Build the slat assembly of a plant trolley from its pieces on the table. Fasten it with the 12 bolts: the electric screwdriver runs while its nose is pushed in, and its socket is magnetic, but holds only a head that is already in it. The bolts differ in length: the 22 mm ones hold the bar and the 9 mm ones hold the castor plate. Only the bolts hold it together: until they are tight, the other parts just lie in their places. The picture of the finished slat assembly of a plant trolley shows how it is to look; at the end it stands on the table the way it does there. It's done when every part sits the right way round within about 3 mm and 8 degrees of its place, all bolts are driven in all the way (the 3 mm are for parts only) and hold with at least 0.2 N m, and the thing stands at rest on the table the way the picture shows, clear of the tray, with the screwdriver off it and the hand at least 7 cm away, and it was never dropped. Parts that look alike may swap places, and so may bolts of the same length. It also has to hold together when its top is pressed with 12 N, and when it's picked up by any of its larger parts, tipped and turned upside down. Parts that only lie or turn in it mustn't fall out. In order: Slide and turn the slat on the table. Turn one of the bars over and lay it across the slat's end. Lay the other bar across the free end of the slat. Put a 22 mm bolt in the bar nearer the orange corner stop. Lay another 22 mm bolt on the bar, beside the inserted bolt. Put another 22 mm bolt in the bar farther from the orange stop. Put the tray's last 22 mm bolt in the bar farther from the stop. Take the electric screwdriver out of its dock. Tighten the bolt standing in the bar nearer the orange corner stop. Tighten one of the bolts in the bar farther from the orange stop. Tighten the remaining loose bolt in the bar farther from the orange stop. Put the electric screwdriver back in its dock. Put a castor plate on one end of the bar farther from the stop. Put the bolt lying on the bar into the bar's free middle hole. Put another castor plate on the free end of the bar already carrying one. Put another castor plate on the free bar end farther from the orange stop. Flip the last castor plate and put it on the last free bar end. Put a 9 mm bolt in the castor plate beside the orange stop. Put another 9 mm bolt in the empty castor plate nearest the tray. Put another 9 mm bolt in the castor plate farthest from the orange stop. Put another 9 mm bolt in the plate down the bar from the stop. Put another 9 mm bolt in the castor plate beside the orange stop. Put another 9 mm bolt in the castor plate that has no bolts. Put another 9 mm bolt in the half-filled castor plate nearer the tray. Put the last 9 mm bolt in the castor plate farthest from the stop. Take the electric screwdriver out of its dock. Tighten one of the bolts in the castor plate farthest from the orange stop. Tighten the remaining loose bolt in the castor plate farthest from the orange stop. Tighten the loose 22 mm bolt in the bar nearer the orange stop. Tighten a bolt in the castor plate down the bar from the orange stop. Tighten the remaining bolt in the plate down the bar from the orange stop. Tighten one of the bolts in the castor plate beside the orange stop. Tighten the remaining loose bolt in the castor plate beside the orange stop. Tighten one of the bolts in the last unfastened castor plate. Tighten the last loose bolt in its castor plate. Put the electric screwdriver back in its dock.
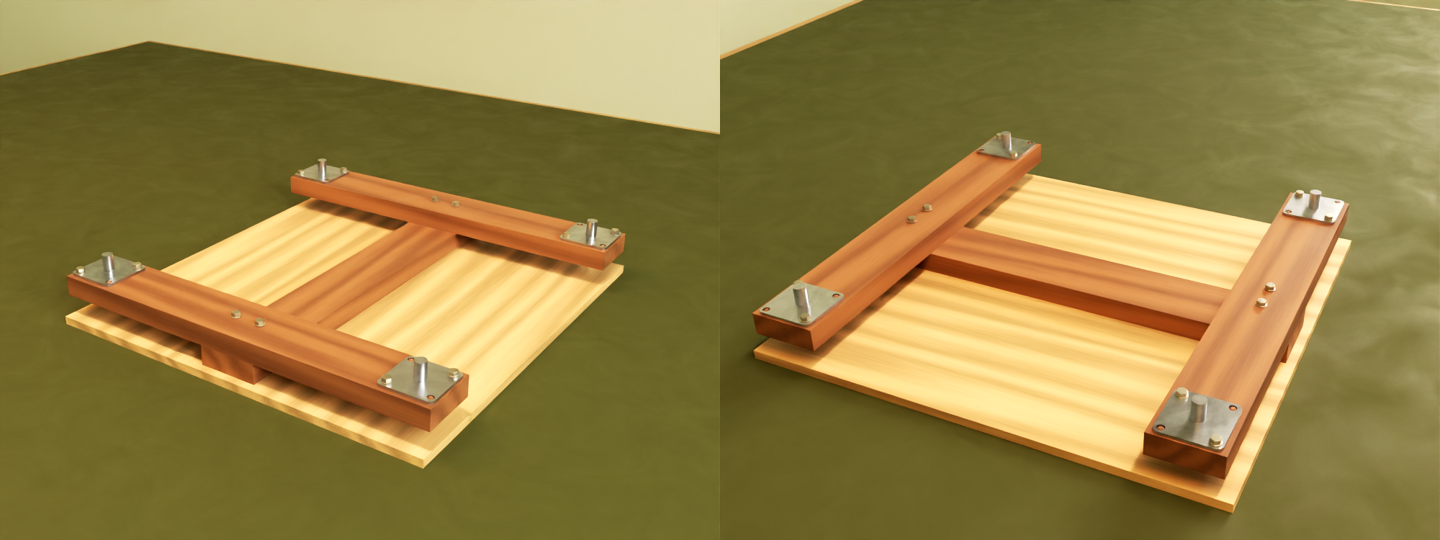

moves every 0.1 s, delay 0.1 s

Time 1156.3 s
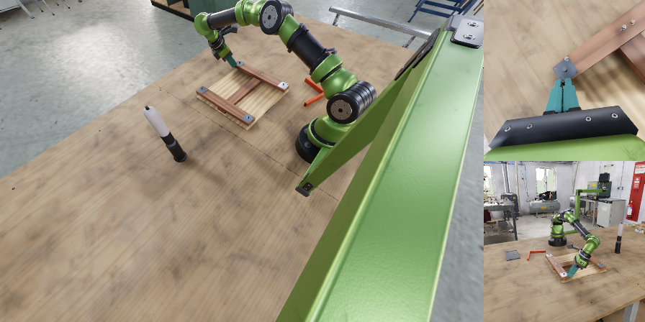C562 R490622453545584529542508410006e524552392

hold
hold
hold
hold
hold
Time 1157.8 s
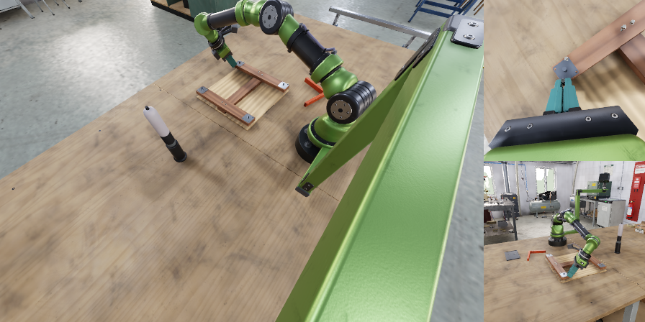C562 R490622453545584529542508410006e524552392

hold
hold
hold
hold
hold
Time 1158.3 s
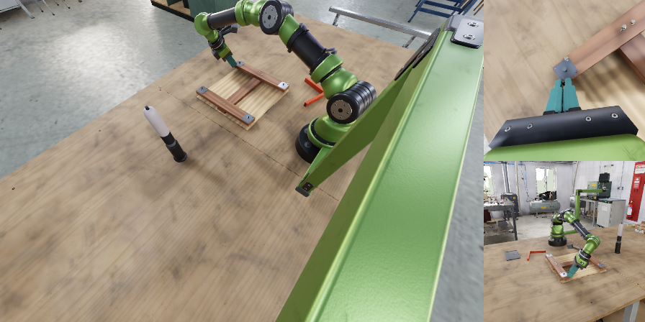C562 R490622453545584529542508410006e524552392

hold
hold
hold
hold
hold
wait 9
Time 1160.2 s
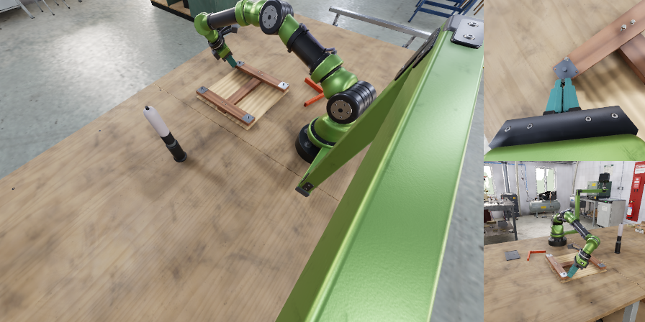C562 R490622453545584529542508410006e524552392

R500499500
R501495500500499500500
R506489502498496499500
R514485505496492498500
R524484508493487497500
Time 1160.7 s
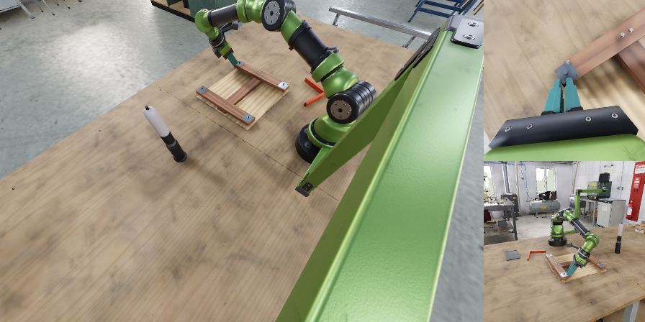C562 R492619454545584529546506412010e525550392

R533485510490481496500
R541487511487476495500
R546488512486472495500
R549490510487470494500e547476506
R550492507487470493500
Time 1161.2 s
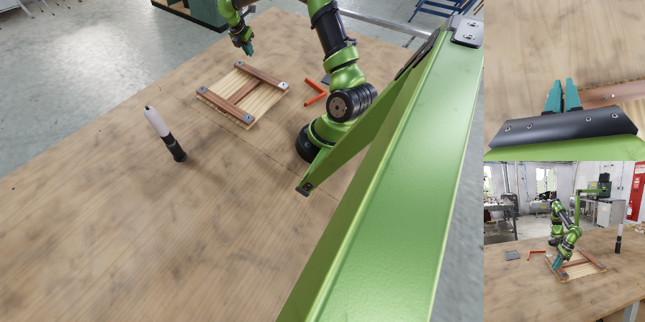C562 R513611460540587529578484440010e542535395

R551493504487469493500
R552492503488468492500
R553493502489468492500
R552494500489467491500e537481486
R552495497489467490500e525478479
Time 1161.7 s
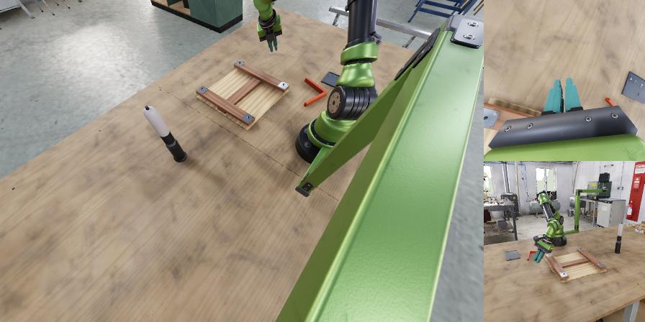C562 R541607461535588532593464499010e568524394

R552496494490466489500e516476474
R551497491490466488500e510477471
R551498488491466487500e506479471
R550499486491466486500
R549501484491466485500
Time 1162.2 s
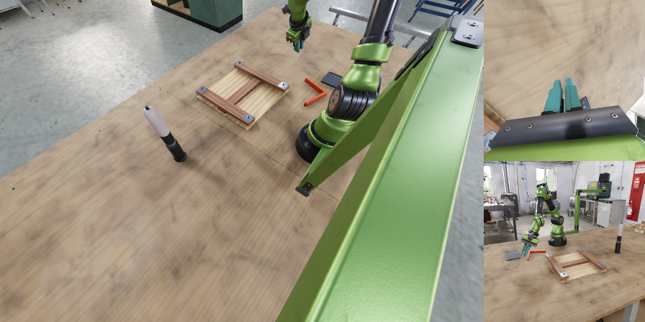C562 R569606457533587537563451560010e577512379

R546503483491466484500
R543504482491466483500e493489480
R541505480491467482500e491491483
R540505478491468481500e491493485
R536505478492471482500e492495489
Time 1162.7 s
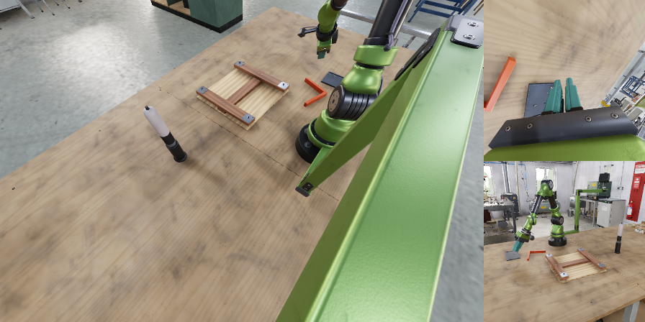C562 R594608446534583544499454589010e576505368

R530505479493475483500
R527506480493479484500
R525506481493480485500e499499498
R524507481493481485500
R523507481493481485500
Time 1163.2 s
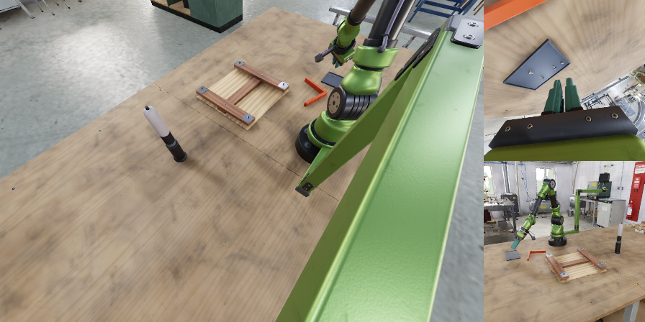C562 R609611435538579549448475582010e574503363

R522508482493482485500
R519509483493484485500e507502504
R513509487495487489500
R507507493497492493500e502503507
R504504497
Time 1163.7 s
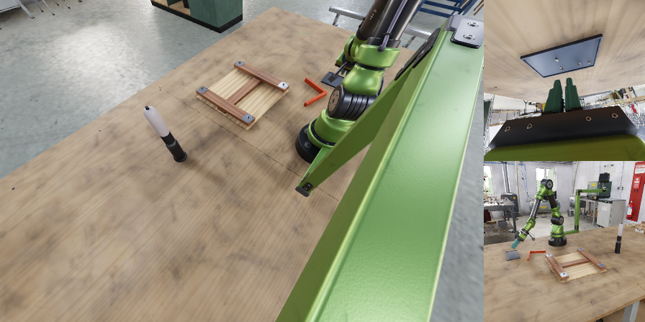C562 R619615427542574552424498564010e578504364

R501502499499499499500
hold
hold
hold
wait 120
R501503500
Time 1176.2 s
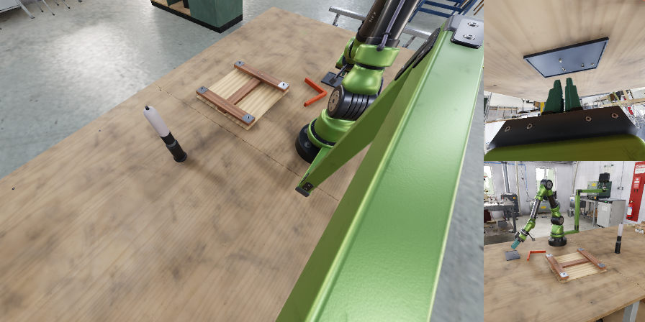C562 R619616426543574552423500563010e578504365

R501508499501501499500
R500514499e500508518
R499520498502501499500
R499520498e500513525
R499516498
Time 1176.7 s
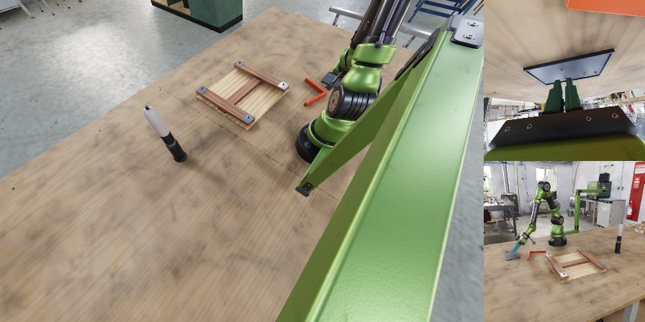C562 R619623426544573553423500564010e579508372

R499511500501500499500
R499507500e496506510
R500503500500500500500
R500502500499500500490
hold
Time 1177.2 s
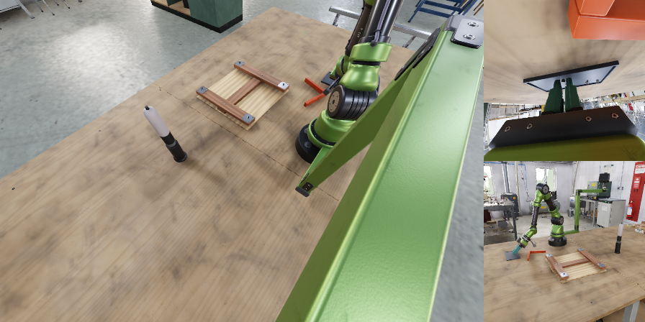C562 R619627426545572553423500564010e578511379

hold
hold
hold
hold
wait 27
R500500500
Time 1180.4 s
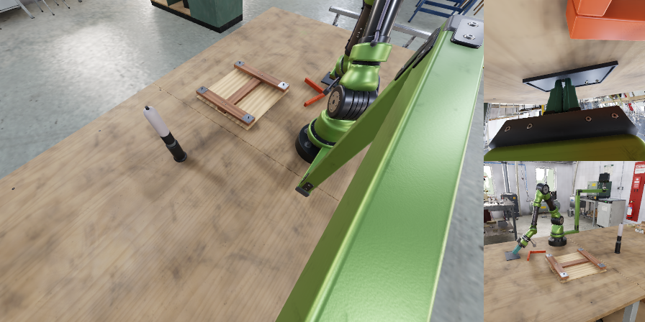C562 R619627426545572553423500564006e578511379

R500496500e496497497
R496492501498497499500e489495493
R491489502495492497500
R485488504492488494500
R479489505489483491500
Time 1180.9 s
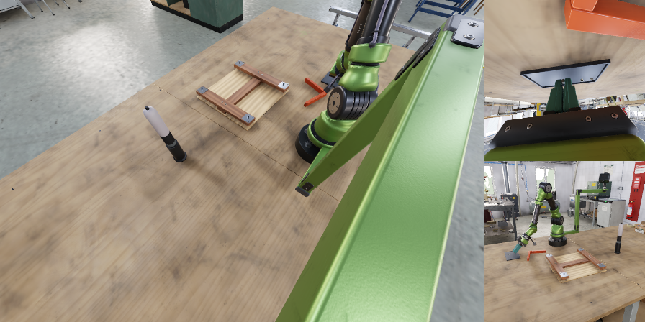C562 R616623426543573553419506558006e574509376

R472491506486477488500
R467495505484474486500
R465497504483472485500
R464498503483471485500
R464498502483471485500
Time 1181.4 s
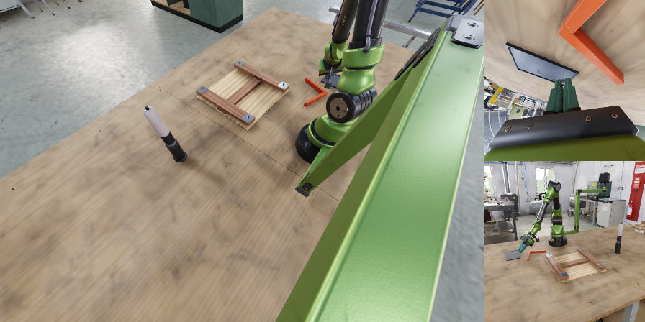C562 R600620429538578550408538510006e559507369

R464497499484470485500
R464497497484470485500
R465497496484470485500
R466496496485470485500
R467497495485470485500
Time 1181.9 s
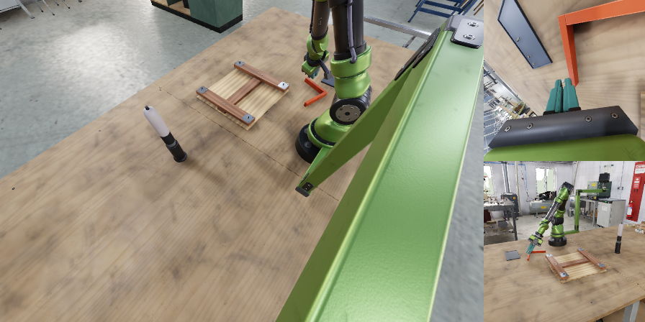C562 R580618427534582546434556449006e538510360

R467497494485470485500
R468497492486469485500
R469497490486469485500
R470496490486470485500
R470495490486470485500
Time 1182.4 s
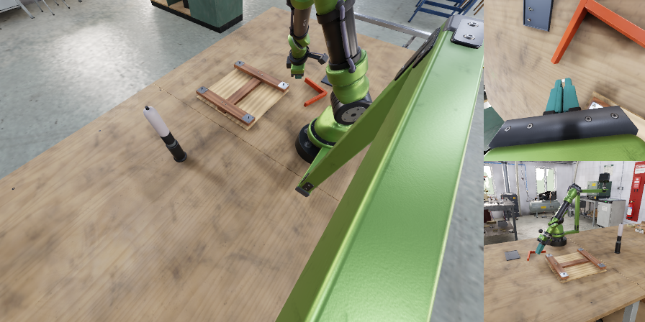C562 R563616423533585542493547412006e529513347

R471496487486469484500
R471496486487469484500
R472497485487469485500
R475499485487472486500
R479502486489475487500
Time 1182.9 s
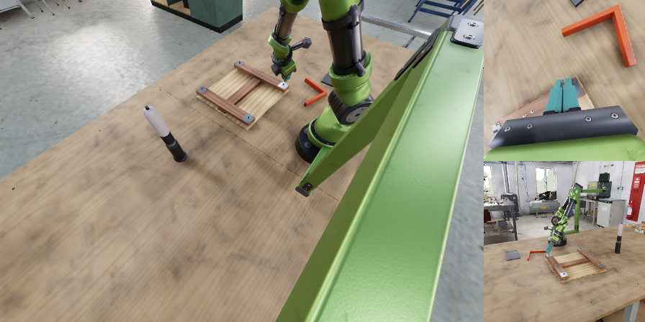C562 R547614416534585540555517418006e529512337

R483505489491480490500
R488508491493486493500
R494508495496492496500
R498508498499496498500
R500506499
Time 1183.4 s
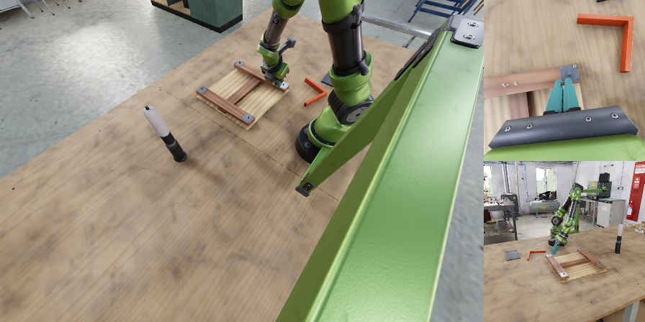C562 R540617411536585539577497436006e529512336

hold
hold
R500500500
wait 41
R500501500
R500503501
R499505501
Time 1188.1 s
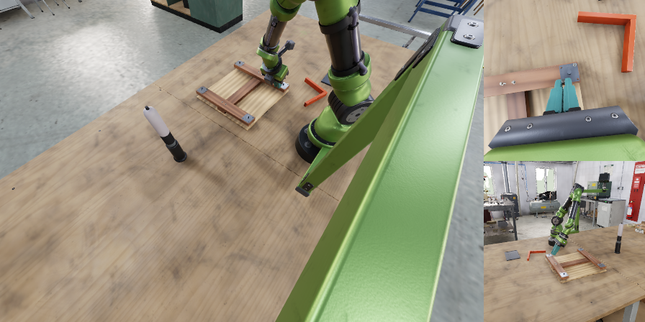C562 R540619411536585540577497437006e527513336

R499504500
R500503500
R500502499
R500502499
R501502500
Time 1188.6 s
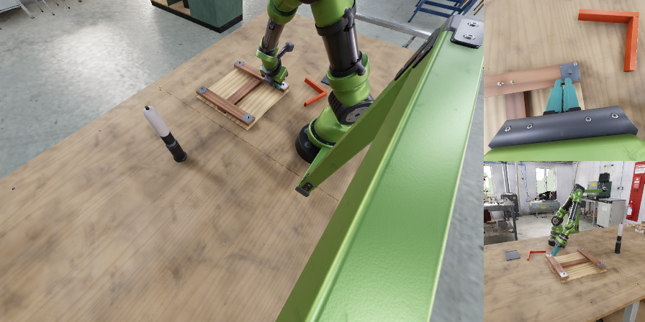C562 R540620411536584540577497436006e526514336

hold
R501502501
hold
R500502500
R500501499
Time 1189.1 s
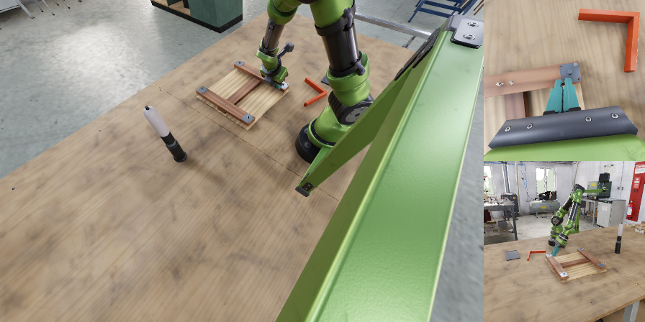C562 R540621411536584540577497436006e526514337

R500501499
R500501500
hold
hold
R500500500
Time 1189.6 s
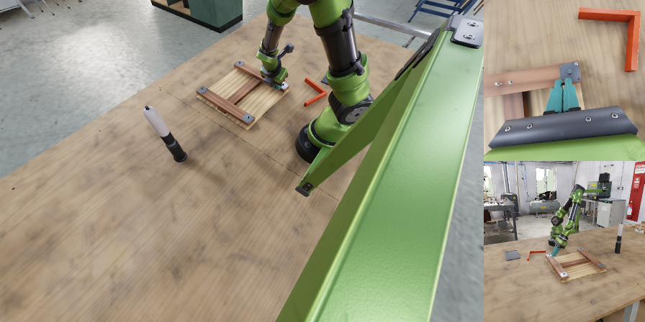C562 R540621411536584540577497436006e525514337

hold
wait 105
R500501500500500500514
R500501500500500500504
R500500500
R500496501
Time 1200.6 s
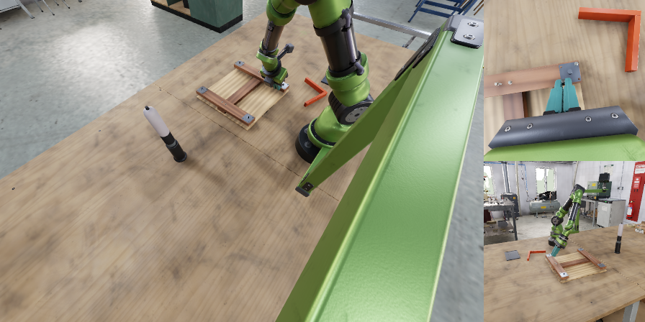C562 R541621411536584540577497436007e525514337

R500491504500502502500
R503483510502506504500
R506477517505511507500
R509471526507518511500
R513468533509523514500
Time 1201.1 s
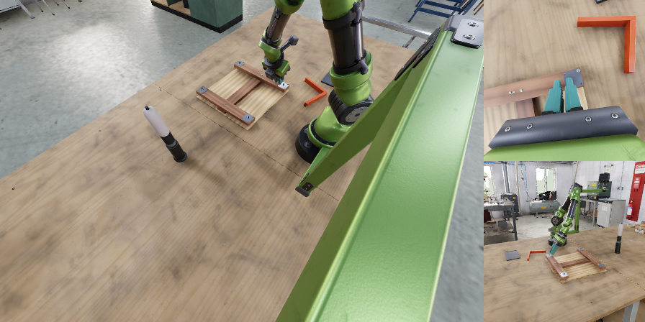C562 R542614415534585540571504430010e530511338

R516469538511527516500e511495512
R518471539512529518500
R523472539512530518500
R527473537512531519500
R531475533512531519500
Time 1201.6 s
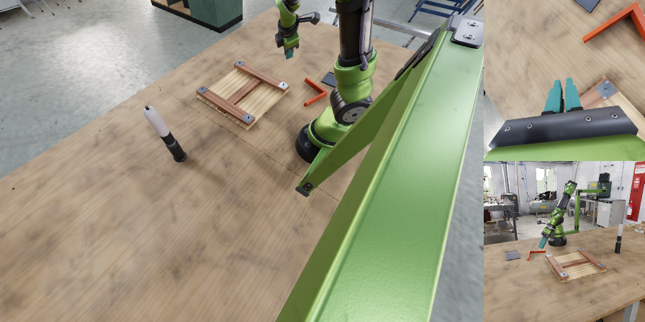C562 R551598435528587541522536409010e538507346

R534478530513531519500e508499515
R538481526513532520500
R540485521513532520500
R542488515513532520500
R543491510513532520500
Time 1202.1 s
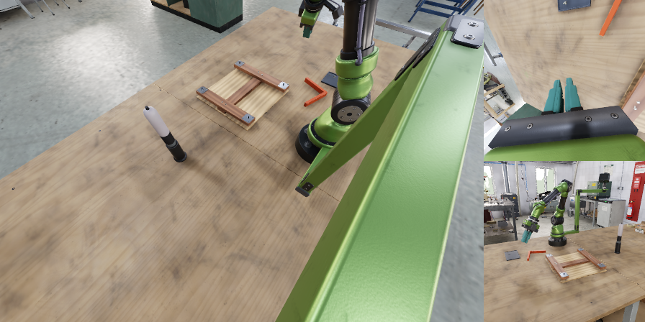C562 R571587451521586547452551428010e544506354

R543494504513532520500
R542496498514531520500e515496502
R542499492514531521500
R542502489513530521500
R538507487513528519500
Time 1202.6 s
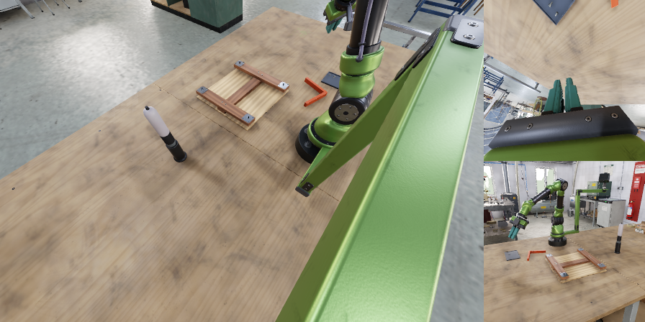C562 R594584452519581556407533484010e553504356

R533512486512524517500
R523518489508517512500e522497502
R515522493505511508500e514501508
R510524495504508506500
R506526496
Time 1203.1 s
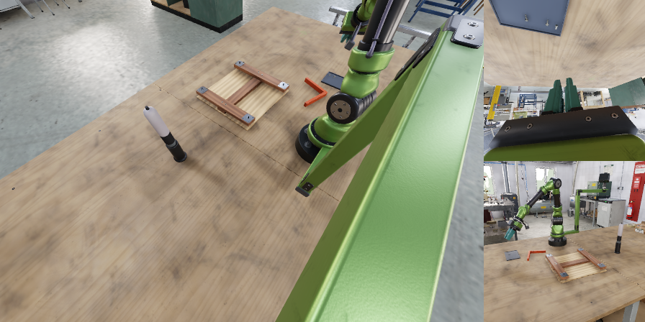C562 R609591446520575563403505526010e565501357

R502528498501502501500e495508524
R501527500500501501500
R501527502
R501530501
R501528501501500499500
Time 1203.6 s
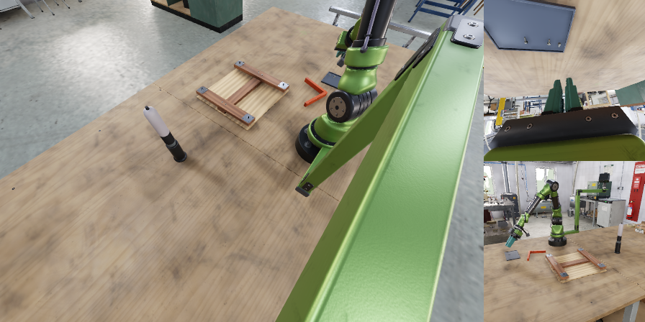C562 R611606445520575563405500530010e563507370

R501520500
R500512500500500500500
hold
hold
hold
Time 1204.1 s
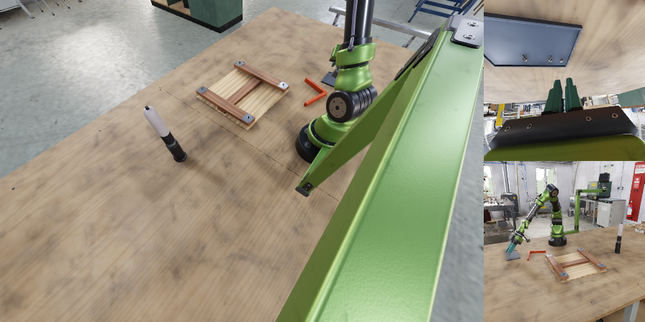C562 R612616445521575563405501530010e558514381

R500500500
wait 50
R500502500500501500500
R500507500501503500500
R500512500502506500500
R500517501502509499500
R500519501502509499500
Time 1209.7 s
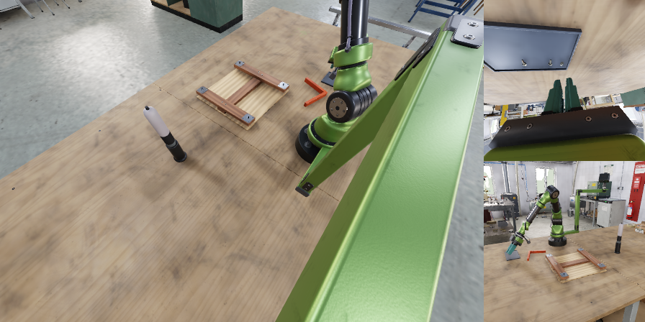C562 R612619445524574563406500535010e554517384

R500516500502506499500
R501510499501503499500
R501505499
R501503499
R501503499
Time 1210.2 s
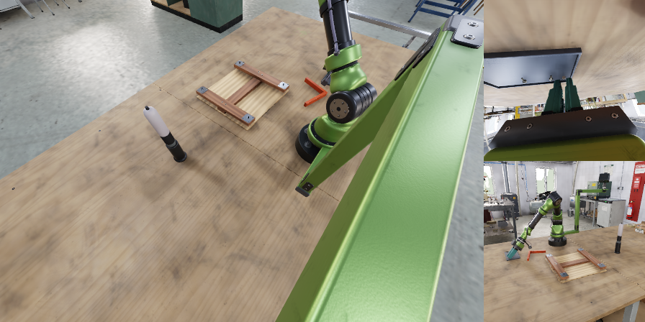C562 R612626445531572562410501544010e546526390

R501503500
R501503500
R500502500
R500501500500500500490
hold
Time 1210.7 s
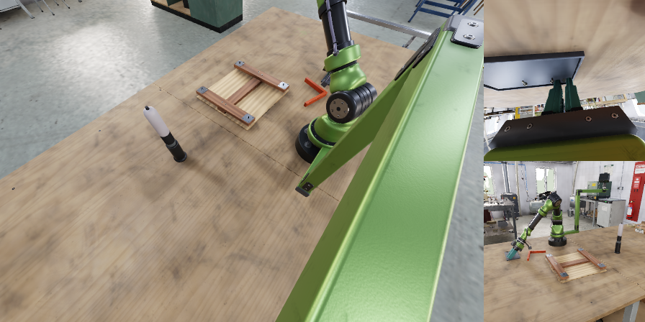C562 R612627445531572562410500544010e546528391

hold
hold
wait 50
R500500500
R499496500
R495491500500500502500
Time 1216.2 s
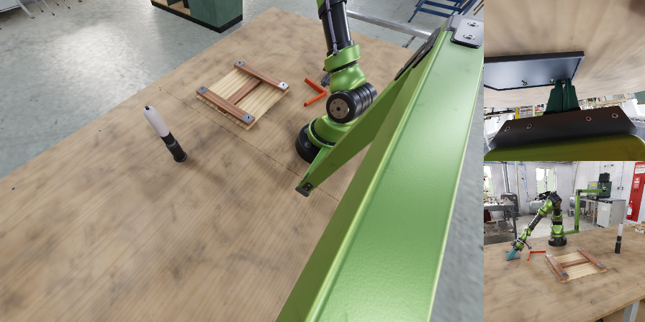C562 R612627445531572562410500544006e546528391

R486486500500499505500
R475483501500498507500e512471474
R464483500500498511500
R455485498499498514500
R449488495498498516500
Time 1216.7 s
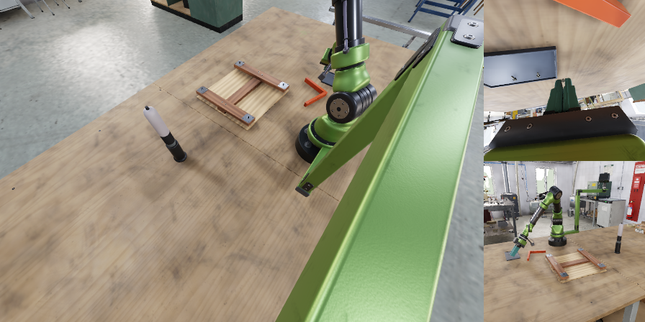C562 R602620445522575563410490542006e551516380

R447490492497498517500
R446489489495498518500
R447489486494498517500
R451490485494498515500
R454492483493498514500
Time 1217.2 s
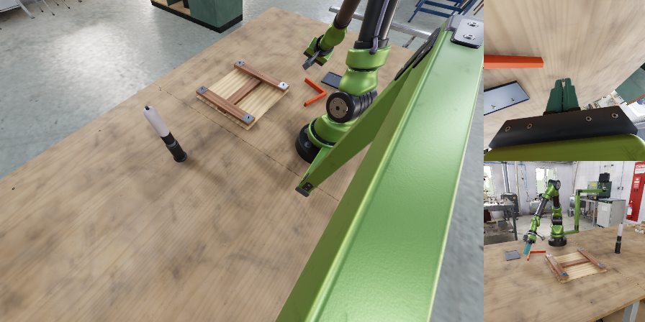C562 R573613440495581558415466541006e564503362

R455493479491499514500
R455493476490500514500
R455495471488500514500
R455497467486499514500
R456499463484499512500
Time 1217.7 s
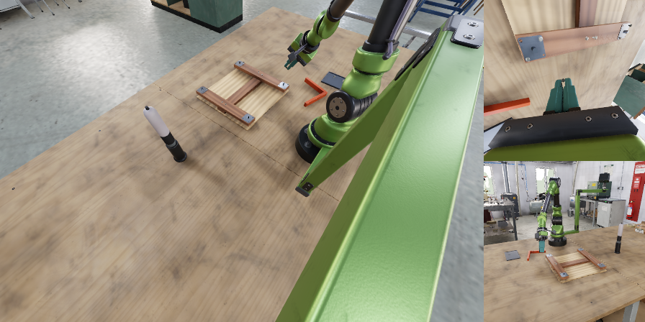C562 R548609428473586544425453546006e567500352

R457499460483499511500
R461500457482500510500
R465500454481500508500
R469501450479500505500
R473503448478499503500
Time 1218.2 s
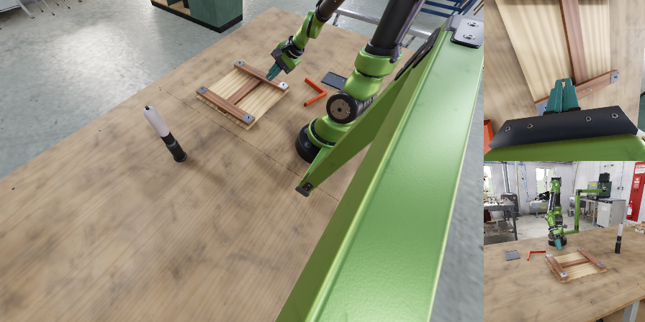C562 R526608405456589516433456560006e567499347

R477505447478499501500
R481507447478500499500
R486510450479500497500
R490512455481499496500
R494513465485499496500
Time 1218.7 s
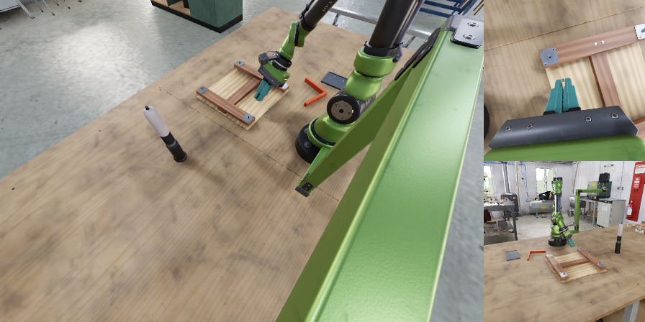C562 R515612377457588480433484573006e564500347

R497514475490500497500
R498513486495500498500
R499510495498500499500
R500505500
hold
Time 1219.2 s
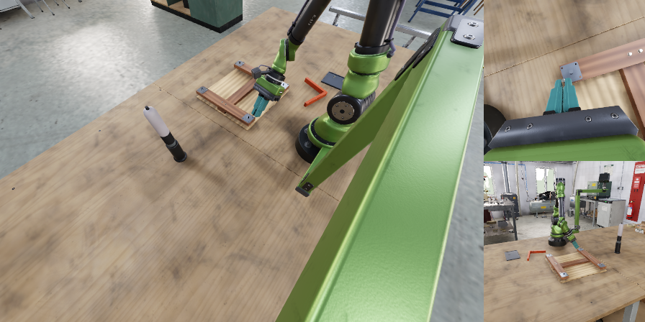C562 R513618365461585465432500574006e556502353

hold
hold
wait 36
R500501501
R499502501
R499502502
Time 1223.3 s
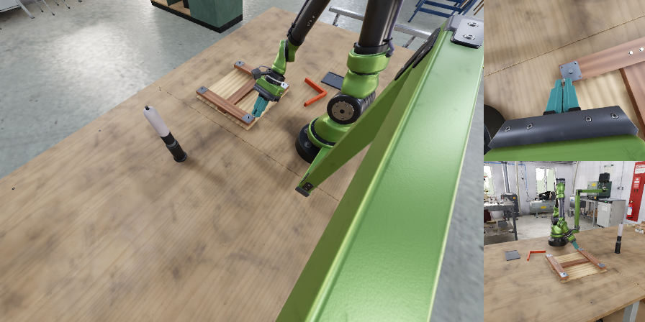C562 R513619365461585465432500574006e556502354

R499503501
R499503500
R499503500
R499503500
R499502499
